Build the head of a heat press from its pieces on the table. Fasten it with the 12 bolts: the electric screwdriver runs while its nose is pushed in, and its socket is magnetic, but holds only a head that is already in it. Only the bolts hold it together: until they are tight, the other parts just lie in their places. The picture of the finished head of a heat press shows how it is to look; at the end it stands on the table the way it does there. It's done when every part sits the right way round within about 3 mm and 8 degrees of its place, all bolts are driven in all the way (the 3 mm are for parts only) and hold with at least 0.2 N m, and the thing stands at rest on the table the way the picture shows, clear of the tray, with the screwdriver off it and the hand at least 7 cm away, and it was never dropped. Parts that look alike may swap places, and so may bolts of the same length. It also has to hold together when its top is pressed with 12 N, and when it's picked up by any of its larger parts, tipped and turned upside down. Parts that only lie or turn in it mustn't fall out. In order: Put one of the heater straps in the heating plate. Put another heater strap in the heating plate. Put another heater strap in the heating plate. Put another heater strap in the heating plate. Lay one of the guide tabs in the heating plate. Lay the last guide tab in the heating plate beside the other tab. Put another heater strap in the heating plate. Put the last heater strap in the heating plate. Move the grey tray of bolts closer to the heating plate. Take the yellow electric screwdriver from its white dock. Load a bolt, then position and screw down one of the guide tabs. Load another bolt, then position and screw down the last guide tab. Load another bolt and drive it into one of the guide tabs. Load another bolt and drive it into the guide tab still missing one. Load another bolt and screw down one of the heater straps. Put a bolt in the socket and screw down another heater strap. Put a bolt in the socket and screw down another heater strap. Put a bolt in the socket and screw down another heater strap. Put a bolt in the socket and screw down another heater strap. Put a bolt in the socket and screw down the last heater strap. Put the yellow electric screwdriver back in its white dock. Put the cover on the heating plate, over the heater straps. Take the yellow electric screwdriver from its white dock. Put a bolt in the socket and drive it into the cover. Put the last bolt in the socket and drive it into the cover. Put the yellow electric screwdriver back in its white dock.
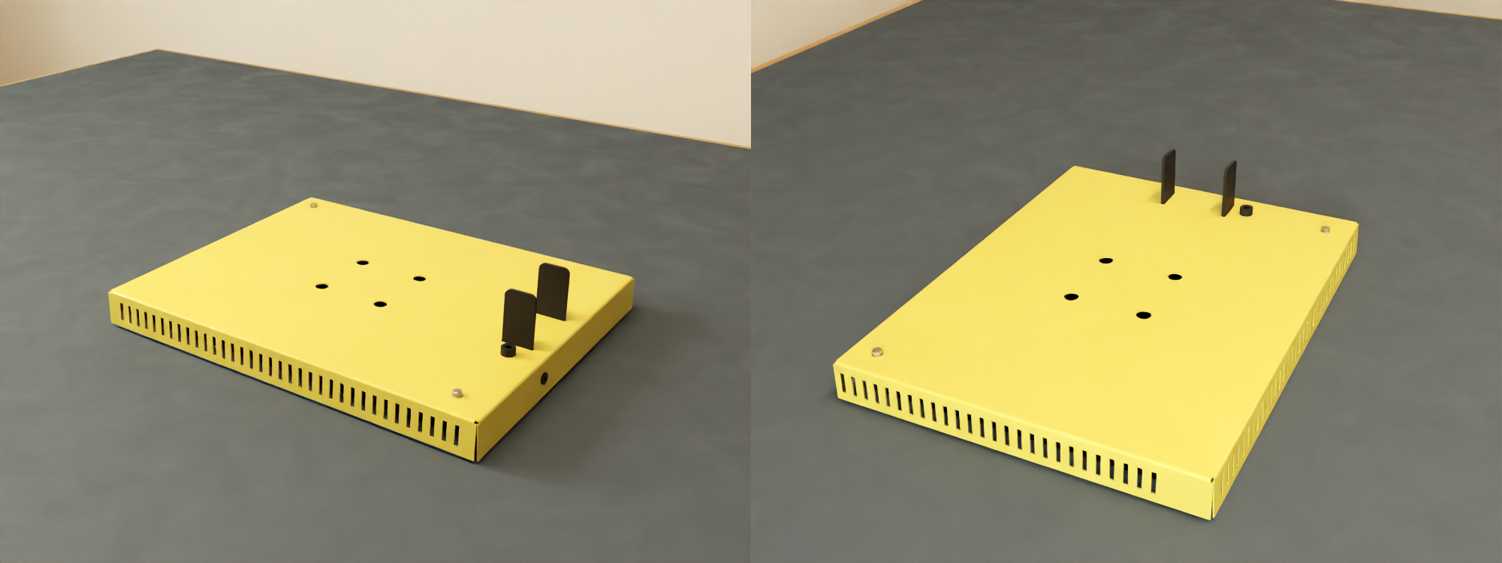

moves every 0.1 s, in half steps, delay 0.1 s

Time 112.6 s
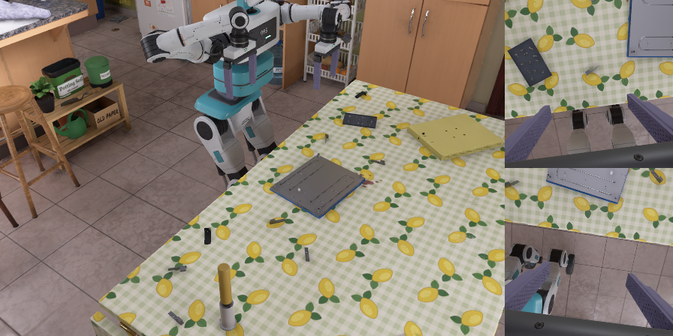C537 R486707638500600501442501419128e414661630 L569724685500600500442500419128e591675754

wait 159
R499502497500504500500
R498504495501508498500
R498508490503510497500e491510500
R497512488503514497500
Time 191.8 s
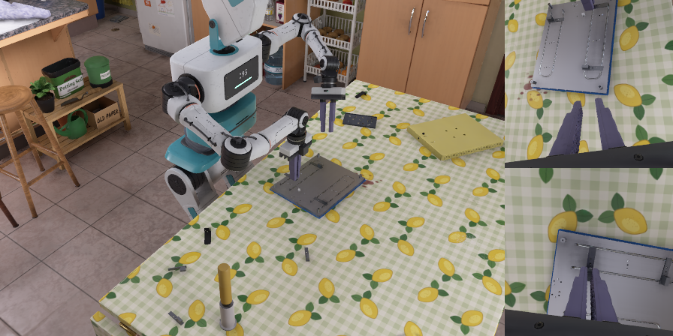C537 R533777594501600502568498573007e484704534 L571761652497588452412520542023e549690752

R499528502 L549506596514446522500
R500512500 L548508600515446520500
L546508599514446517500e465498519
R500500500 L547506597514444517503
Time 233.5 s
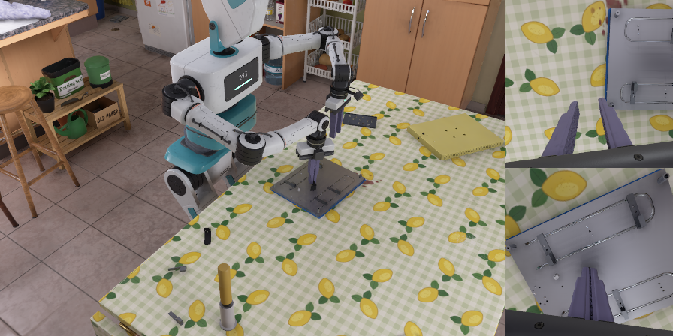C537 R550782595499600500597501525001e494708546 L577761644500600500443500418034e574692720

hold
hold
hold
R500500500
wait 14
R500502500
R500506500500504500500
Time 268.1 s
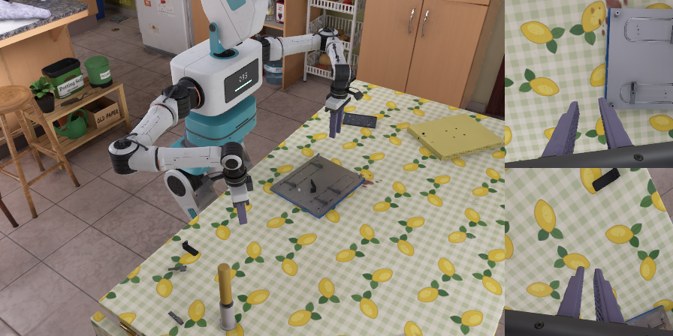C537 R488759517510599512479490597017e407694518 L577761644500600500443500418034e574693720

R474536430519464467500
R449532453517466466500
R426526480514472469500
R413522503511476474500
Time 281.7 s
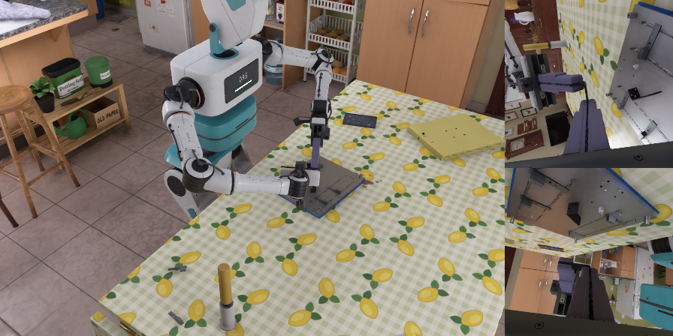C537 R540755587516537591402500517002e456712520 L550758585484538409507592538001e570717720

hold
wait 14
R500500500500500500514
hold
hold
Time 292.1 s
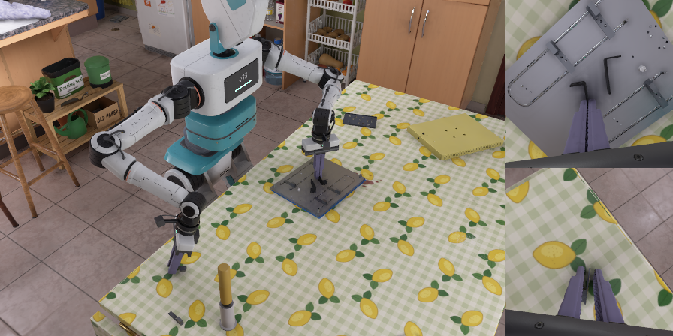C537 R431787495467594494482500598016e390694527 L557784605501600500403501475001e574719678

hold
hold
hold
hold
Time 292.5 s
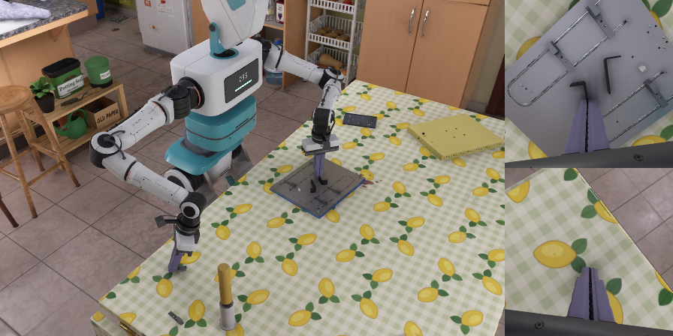C537 R431787495467594494482500598002e390694527 L557784605501600500403501475001e574719678

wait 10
L500502500500500500517
hold
hold
hold
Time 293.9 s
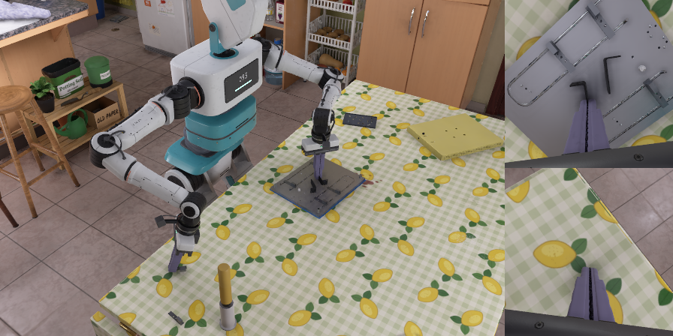C537 R431787495467594494482500598002e390694526 L557784605501600500403501475001e574719678

L500500500
hold
hold
R500484500 L500484500
R499464502 L501464498
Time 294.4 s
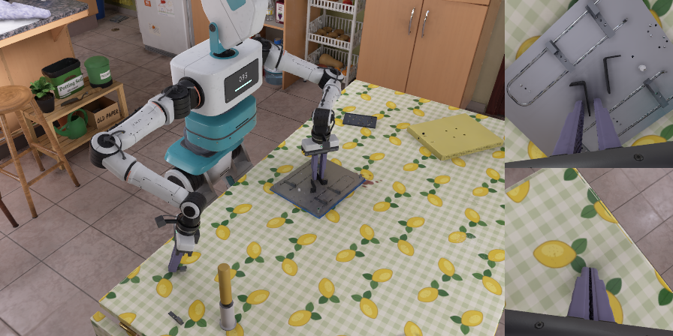C537 R431787495467594494482500598002e390694526 L557784605501600500403501475018e574719678

R511452509505494498500 L499448497497506501500
R528450521511486496500 L495442498496514505500
R552462536518474493500 L493450497490530507500
R572480550525464489500 L494466495486546507500
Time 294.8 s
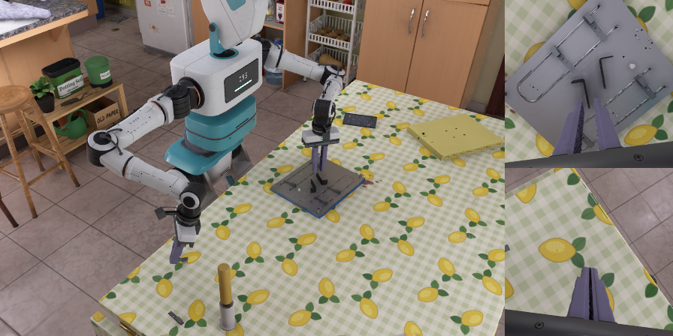C537 R434778497470595496477497597002e388693528 L556774604500600498402499480018e575715678

R582488561528458486500 L493478490482554507500
R582490567527456484500 L491484490477558507500
R581492569526454481500 L488482488474560504500
R582492567525454478500 L490480489473560501500
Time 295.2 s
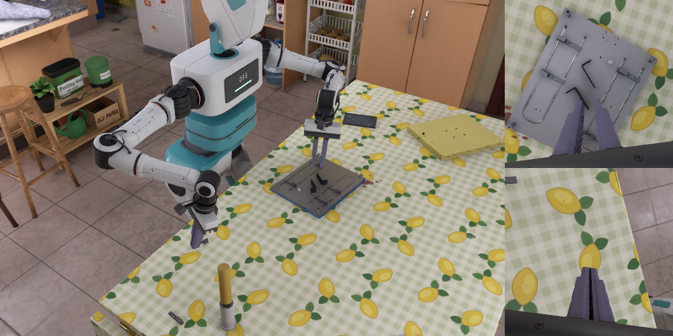C537 R451774509479598506448483584002e395693524 L555768603491599486402494520018e577713685

R583494565523456477500 L490480489472560499500
R583494565521456477500 L490480489470558498500
R583494565519456476500e540494483 L488480488471558496500
R582494567520456474500 L488480488468556494505
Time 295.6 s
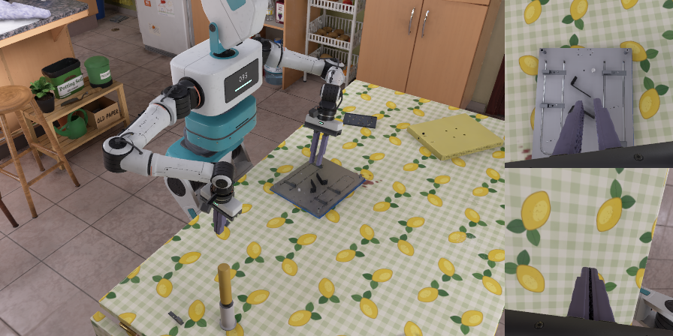C537 R470772524491598518420482557002e403693520 L552764600482594472421503561018e577714692

R583496565517456472500 L490482489466554492500
R582496563516456470500 L491482491465554489500
R582492563514458469500e544502489 L491480490464554488500
R582492563514458469500 L490478489463552486500
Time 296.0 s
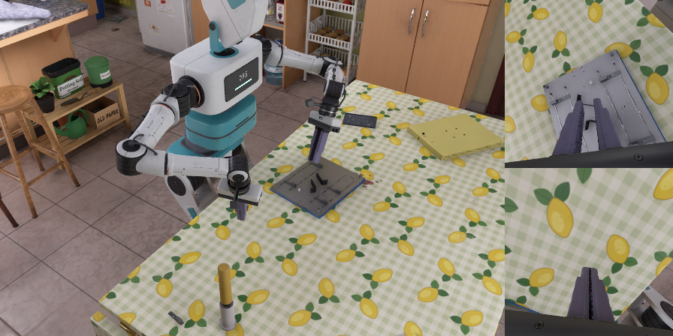C537 R488771538503596529403496524002e412694517 L550759598473587459454525585019e575715699

R582492563510458467500 L491480491462550483497
R581492564509458465500 L491480491460548482500
R581492564507460464500e548508495 L488486488463540484500
R580492562507460464500 L486496483471532487507
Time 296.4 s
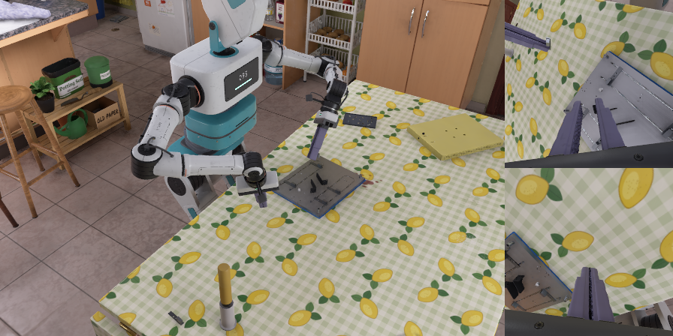C537 R507769552515591539402519492002e423696514 L548755596464577447492554584023e573718705

R582492561506460461500 L486510478480520491500
R583492563504462460500 L484522477489510495500
R583490563501464459500e554518502 L487520485
R582488563499466458500 Le505504494
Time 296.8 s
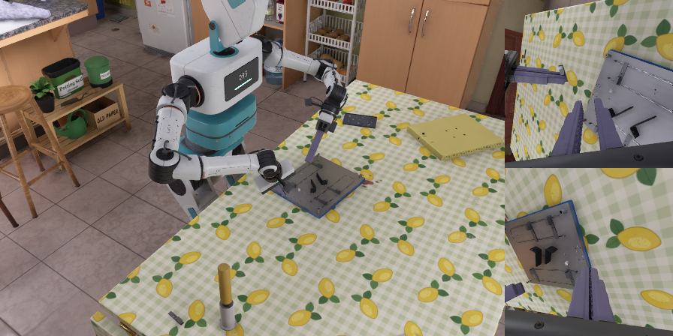C537 R525768566526583549418546466002e436699514 L545757592460571442510566574020e572722705

R579488559498468460500
R573490557500468461500
R561494545499476467500 L500502500
R543494530498484475500
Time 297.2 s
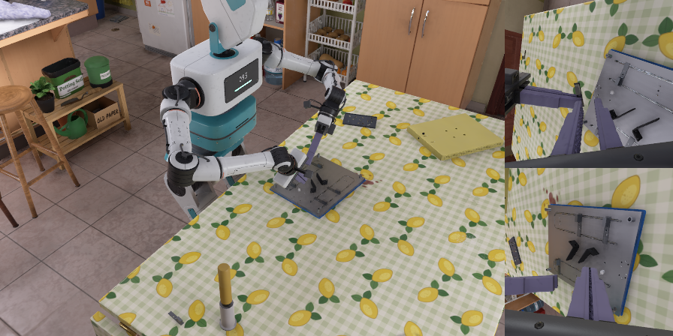C537 R543765580536574557447566447002e448704516 L544758591460571442510567574020e572722704

R524496515498492486500
R509498504
R500500500501500498500
hold
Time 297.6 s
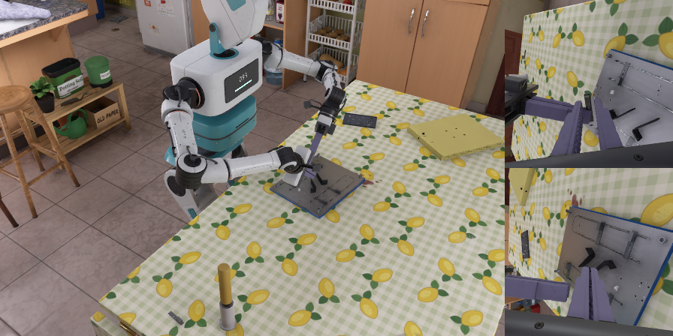C537 R549764584540570558459571442002e452706517 L544758591460571442510566574020e572722704

hold
hold
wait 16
L497500497
L494500495
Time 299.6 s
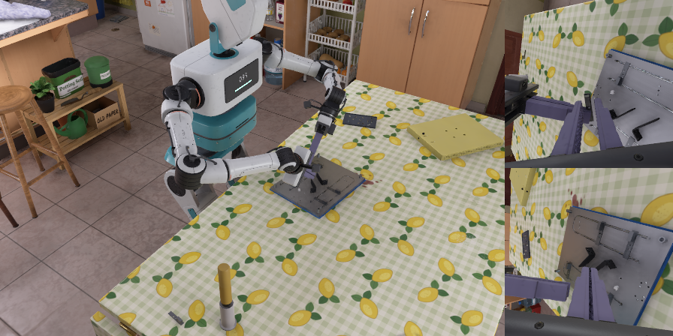C537 R549764584541570559460571443002e451707517 L544758591460571442510566574020e572722704

L492504492
L495508491
L494512489
L490514487
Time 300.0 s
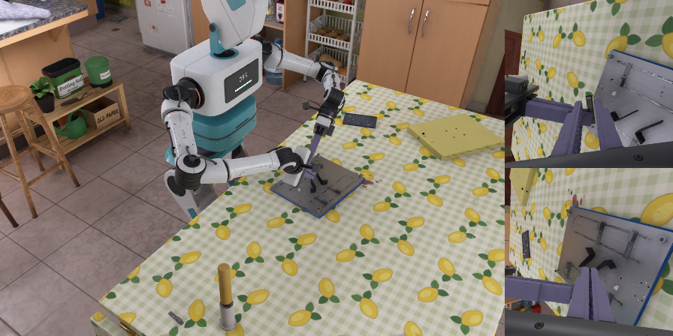C537 R549764584541570559460571443002e451707517 L543758590460571442510566574020e572723702

L491514490
L495510491
L498506495
hold
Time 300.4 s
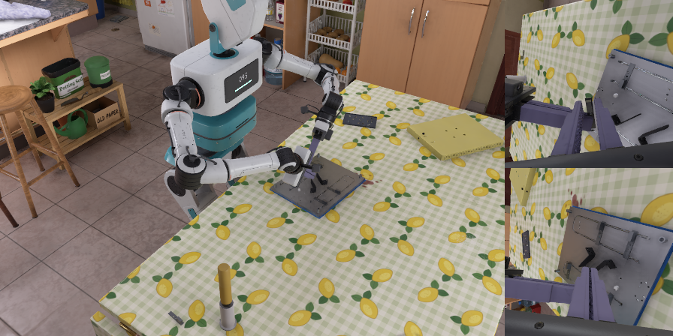C537 R549764584541570559460571443002e451707517 L541761587460571442510566574020e572725700

hold
L500498500500500500480
hold
hold
L500500500
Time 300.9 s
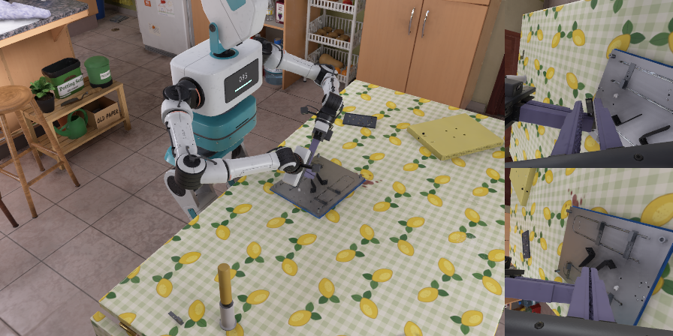C537 R549764584541570559460571443002e451707517 L541761587460571442510566574019e572725700

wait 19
R502500501
hold
R502500501500500500514
hold
hold
hold
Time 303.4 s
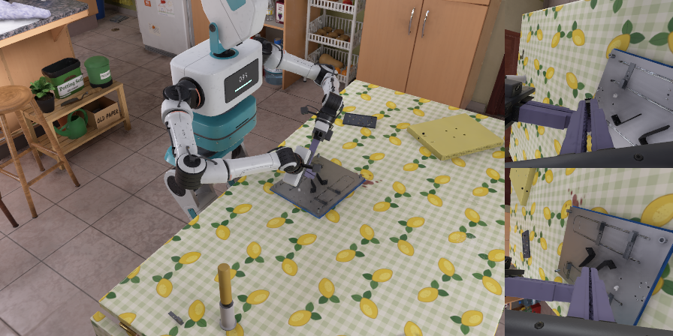C537 R549764584540570559460571443002e452707517 L541761587460571442510566574007e572725700

hold
hold
R497498497
R490484487
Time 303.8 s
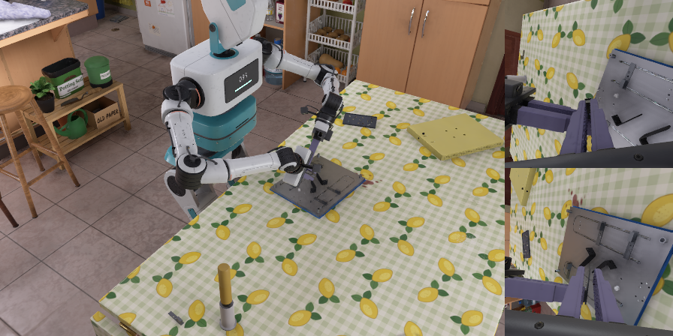C537 R549764584540570559460571443016e452707517 L541761587460571442510566574007e572725700

R481470474501502503500
R463468455503514512500
R449476438505526524500 L502500501502498501500
R436492428507538534500 L508502501509490504500
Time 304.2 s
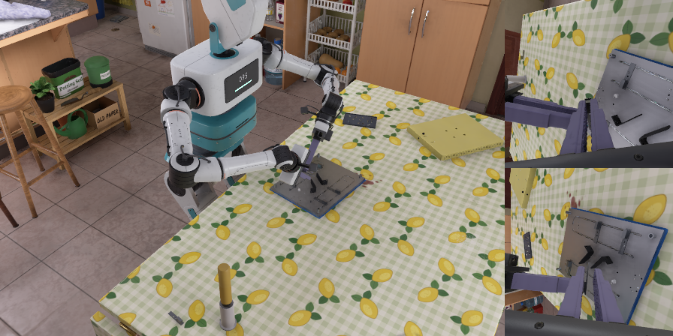C537 R544759578540571558454570445016e445704515 L541761587460571442510566574007e572725700

R429506424511546540500 L518506504519478511500
R427510424511550540500e429474497 L526510505529466517500
R431510423509552539500 L534512508534458522500
R432508422510554537500 L540510509537454521500
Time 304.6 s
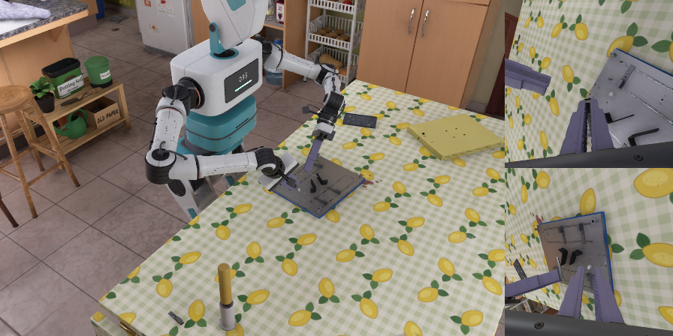C537 R529759562538578550423556471016e430698514 L545763588463575446492556583007e573723698

R430508421508554536500 L542510510537450521500
R431508419507556534500 L540510509536448518500
R434510418507556534500 L539510511534448517500
R430508421508558532500 L539510511535446515500
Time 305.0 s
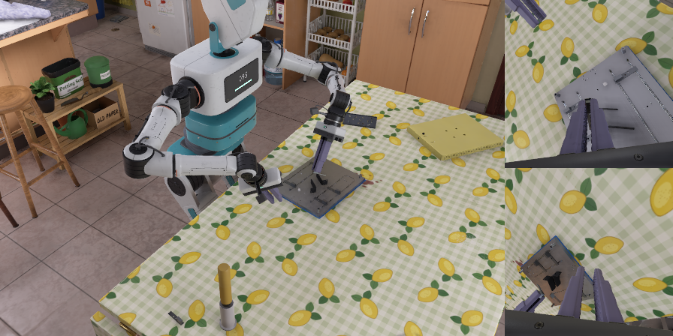C537 R516761546536584541407536506016e415695516 L552764589468583454458532585007e574720694

R429506424507558529500 L537510510533446515500
R428506426505560528500 L537510510532444512500
R430508425503560528500 L537508510530444511500
R431512423502560525500 L537510510528442510500e507482479
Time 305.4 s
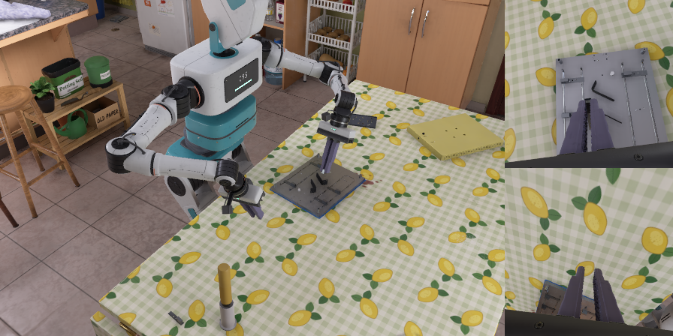C537 R499762529532589532414514549016e403693520 L561767592475590464424505565007e576717689

R429514423503562523500 L537510510527442508500
R427512424502562521500 L537508510526442505500
R424508425503562519500 L539508511527440503500
R425508423501564518500 L539508511525440502500
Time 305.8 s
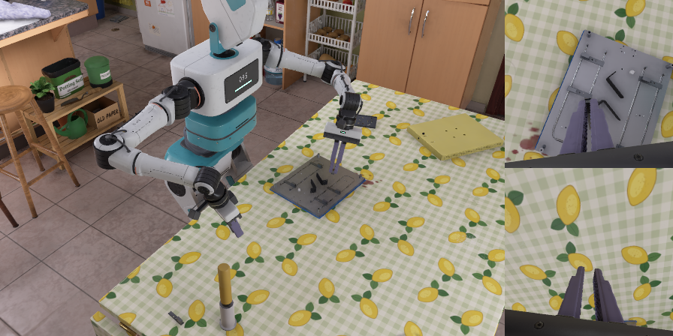C537 R483765512527594520445498583016e394693524 L569769593483595475404489526007e577714684

R427508424500564515500 L539508511522440499500
R429508424498564514500 L538506508521438498500
R431508423499564513500 L539506506521438496500
R430508421498566510500e484504512 L538510508519440496500
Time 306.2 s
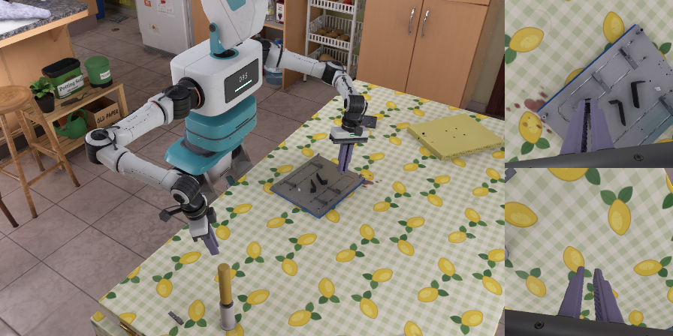C537 R464767494522597508497493600016e387692529 L579770596492599488405489472007e576712678

R428508420496566509500 L537516510516442494500e497492477
R427508422494564508500e487504510 L529530509512452492500
R429510423493564506500 L520540504509466495500
R431510423494564504500 L510546502505482498500e493514490
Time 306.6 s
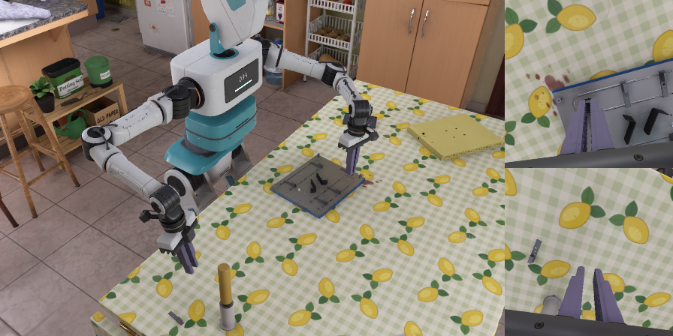C537 R450768479517598498540495591016e384692531 L586773597498600497423497437007e576711673

R438502429493558501500e500498500 L504536500501494498500
R452502446494544499500 L502524501
R466502463496528500500
R484500482497514501500 L500498500
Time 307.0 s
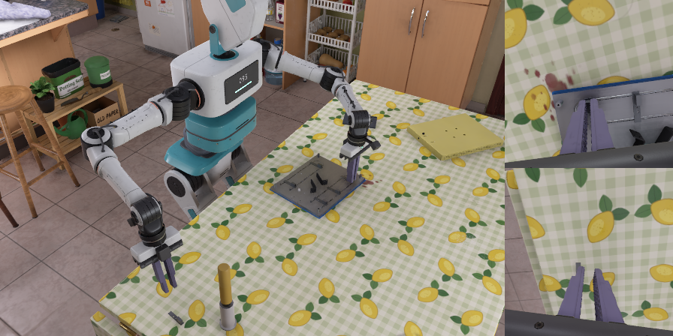C537 R435770462512598487579499562016e384692531 L588782598501600501431501428007e575715671

hold
R501500498
hold
hold
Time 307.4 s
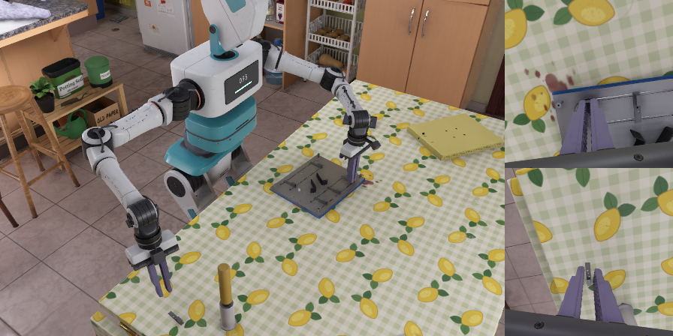C537 R432770460511598485582500557016e384692531 L588782598501600500431501428007e575715671

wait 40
L498502499
L496504498
L495508498
L496508498
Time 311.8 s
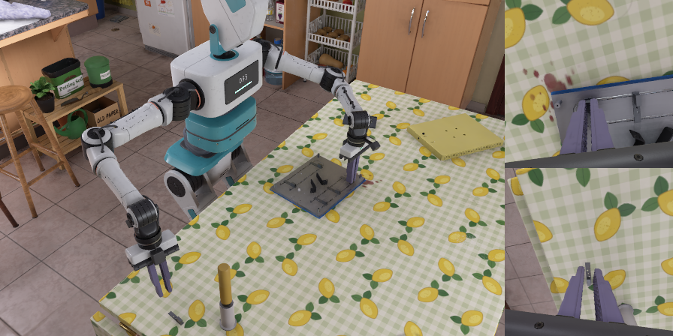C537 R432770460510598485582500557016e384692531 L587783597501600500431501428007e575715671

L500506500
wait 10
L500502500500500500514
hold
hold
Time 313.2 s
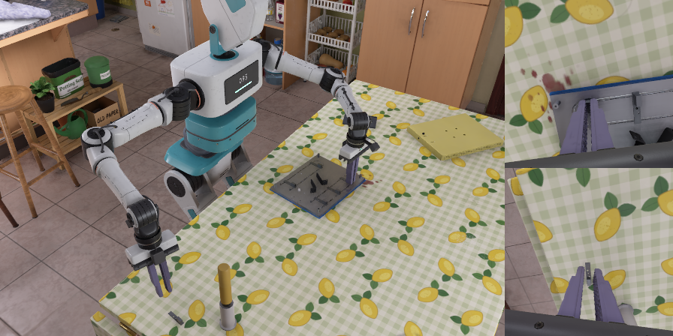C537 R432770460511598485582500557016e384692531 L587784597500600501430501428007e574715671

hold
hold
hold
R507504494497496497505 L500490500
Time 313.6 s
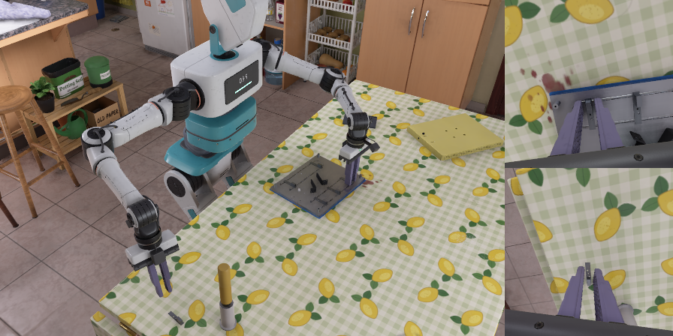C537 R432770460510598485582500557016e384692531 L587784597500600501430501428021e574716671

R520514480491484491500 L500474500
R531528465486476487504 L499458508
R540542459483472484500 L496450524
R537548462486478487500 L490450546
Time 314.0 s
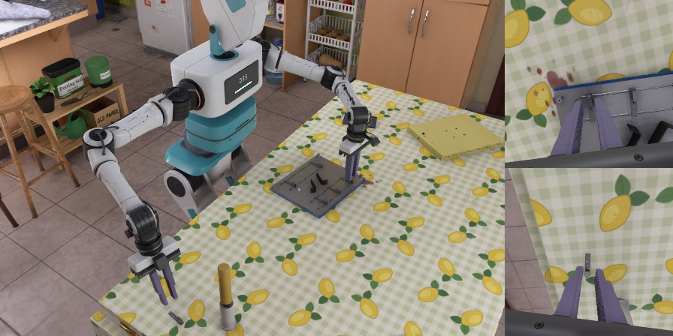C537 R437774454520596479574499567021e385693530 L587777599501600500430501428021e575714672

R525544474492488494500 L482460571
R515530487 L477468586
R504514495 L476472594
R500502500498500499500 L476472592
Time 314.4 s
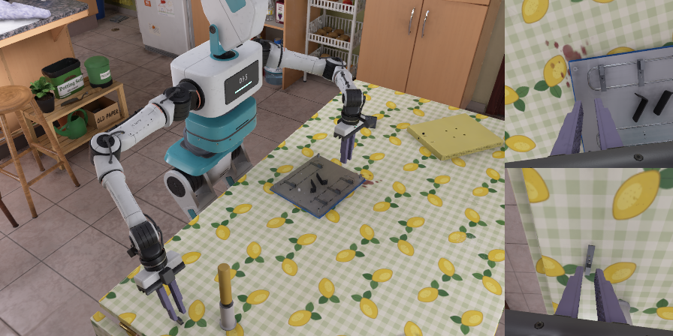C537 R442782449525594477568500573020e390694527 L583769615501600500430501428021e578711687

R500500500 L479476591e494482587
L481480588
L481480583
L482484571
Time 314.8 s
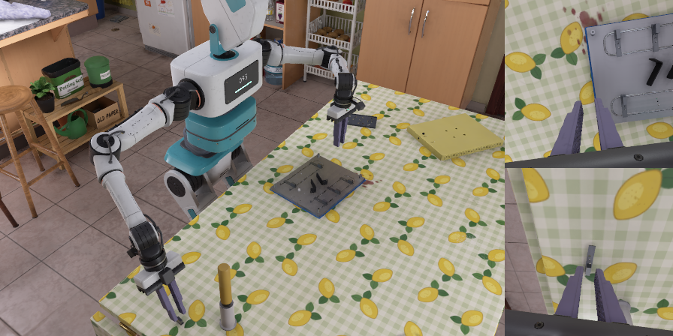C537 R442783449526594476568500573020e390694527 L579763634501600500431501428021e577708707

L485488553
L491494531
L496498514
hold
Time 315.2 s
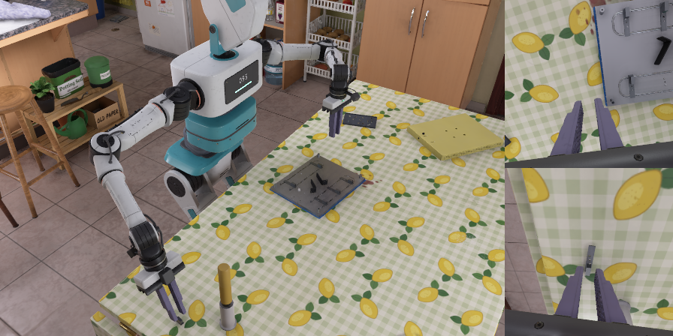C537 R442783449526594476568500573020e390694527 L576761644501600500430501428021e574706718

hold
hold
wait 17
R500502500
R501508498
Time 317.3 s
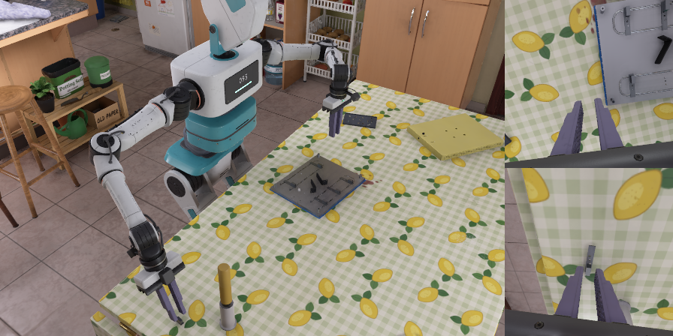C537 R442783449526594476568500573020e390694527 L576761644500600500431501428021e574706718

R502514496
R503516497
R503514497
R503508499
